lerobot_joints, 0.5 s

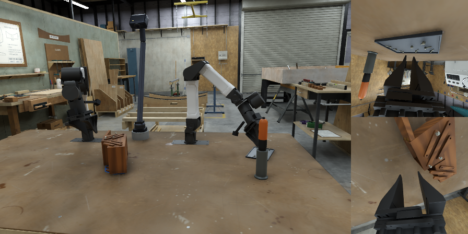R joints 26 32 57 83 80 27, 398 -81 150, 4 22 -97, 0 97 22, 40. L joints -78 -1 133 11 62 -33, 190 632 42, 57 43 -70, -59 81 2, 16. Camera 1331 450 419, -96 -17 -21, -17 99 -3
{"right_j1.pos": 25.7, "right_j2.pos": 32.2, "right_j3.pos": 57.3, "right_j4.pos": 82.5, "right_j5.pos": 79.5, "right_j6.pos": 26.8, "right_grip.pos": 54, "left_j1.pos": -78.2, "left_j2.pos": -1.3, "left_j3.pos": 132.7, "left_j4.pos": 11.1, "left_j5.pos": 61.9, "left_j6.pos": -32.9, "left_grip.pos": 21}

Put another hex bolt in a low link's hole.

{"right_j1.pos": 25.7, "right_j2.pos": 32.2, "right_j3.pos": 57.3, "right_j4.pos": 82.5, "right_j5.pos": 79.5, "right_j6.pos": 26.8, "right_grip.pos": 54, "left_j1.pos": -78.7, "left_j2.pos": 2.0, "left_j3.pos": 132.9, "left_j4.pos": 8.2, "left_j5.pos": 61.9, "left_j6.pos": -33.2, "left_grip.pos": 21}
